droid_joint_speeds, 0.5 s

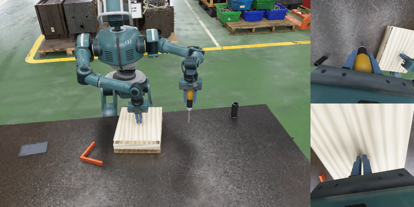R joints 83 -5 -98 67 -94 81 -100, 459 95 97, 0 0 -100, 12 99 0, 7. L joints 87 49 -68 71 -98 107 10, 546 367 269, 0 -1 -100, -18 -98 1, 36. Torso joints 381. Base. Camera 1720 137 1035, -84 4 -55, 7 100 -4

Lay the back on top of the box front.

[-0.07, -0.01, -0.04, -0.06, -0.04, -0.06, -0.03, 1.00, 0.00, 0.00, 0.00, 0.00, 0.00, 0.00, 0.00, 1.00, 0.000, 0.000, 0.000, 0.000]
